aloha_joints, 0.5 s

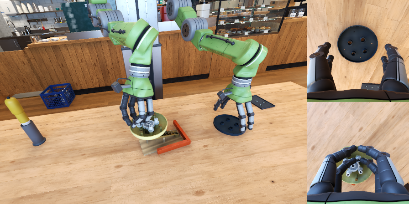R joints -20 7 60 25 132 101 -53, 601 -80 138, 22 -21 -95, -73 -68 -1, 2, tips 19 -10 145, 18 8 144, -18 13 145, -18 -12 145. L joints 13 10 37 40 33 -105 30, 547 307 48, -1 0 -100, -99 -17 1, 126, tips 18 74 147, 18 -74 147, -18 -74 146, -18 74 147. Torso joints 782. Base. Camera 971 -53 437, -84 8 -53, 14 99 -7
[0.230, 0.177, 0.639, 0.698, 0.581, -1.834, 0.521, 1.00, 0.018, 0.074, 0.147, 0.018, -0.074, 0.147, -0.018, -0.074, 0.146, -0.018, 0.074, 0.147, -0.352, 0.115, 1.041, 0.442, 2.312, 1.769, -0.927, 0.01, 0.019, -0.010, 0.145, 0.018, 0.008, 0.144, -0.018, 0.013, 0.145, -0.018, -0.012, 0.145, 0.782, 0.000, 0.000, 0.000]

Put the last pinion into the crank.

[0.230, 0.177, 0.639, 0.698, 0.581, -1.834, 0.521, 1.00, 0.018, 0.074, 0.147, 0.018, -0.074, 0.146, -0.018, -0.074, 0.146, -0.018, 0.074, 0.146, -0.353, 0.122, 1.019, 0.442, 2.320, 1.748, -0.912, 0.01, 0.019, -0.010, 0.145, 0.018, 0.008, 0.144, -0.018, 0.008, 0.143, -0.018, -0.008, 0.143, 0.782, 0.000, 0.000, 0.000]
